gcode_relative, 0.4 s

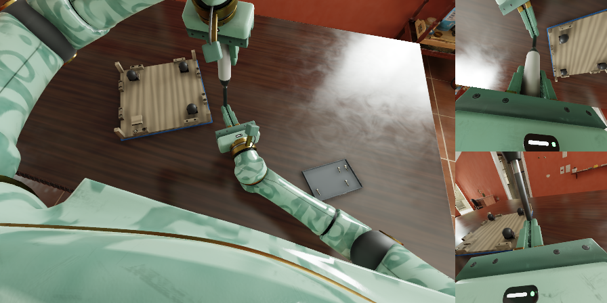R 483 127 853, 81 58 0, 58 -81 0, 3. L 496 133 1023, 31 0 -95, 0 100 0, 30. Base. Camera 138 18 1321, 42 13 -90, 29 -96 0

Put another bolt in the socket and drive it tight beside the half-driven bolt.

T1 G91 G1 X-2.1 Y-1.6 Z-0.8 A0.0 B0.0 C0.0 S19.7
T2 G91 G1 X-0.1 Y0.0 Z2.5 A0.0 B0.0 C0.0 S0.0
